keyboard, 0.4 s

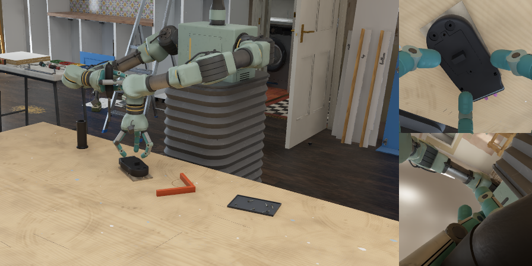R -257 395 1918, 93 0 -37, 37 0 93, 27, tips 0 27 135, 15 13 156, -16 8 156. L -210 610 1739, -1 100 0, -88 -1 -48, 59, tips 0 38 139, 32 -19 139, -33 -19 139. Base. Camera 689, 1 29 96, 100 -3 0

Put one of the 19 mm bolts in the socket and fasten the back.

R> d1 s1 x1 thumb 0 0 1 index -1 0 -1 L> d1 s1 B -2 62 -0.2
